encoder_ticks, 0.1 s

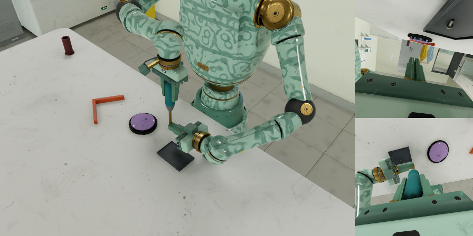R joints 94 -10 -78 71 125 -125 124, 461 113 985, 0 0 -100, 0 -100 0, 33. L joints 36 43 -47 85 151 -70 104, 461 124 841, 0 -98 -21, 100 0 0, 2. Torso joints 288. Camera 989 649 1630, -51 -49 -71, -69 72 0
3121,1937,1160,2857,3469,620,3456,33,2463,2542,1512,3018,3761,1248,3231,2,288

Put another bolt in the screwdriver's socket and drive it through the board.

3112,1940,1159,2860,3460,626,3452,23,2431,2515,1555,2991,3794,1211,3213,4,289
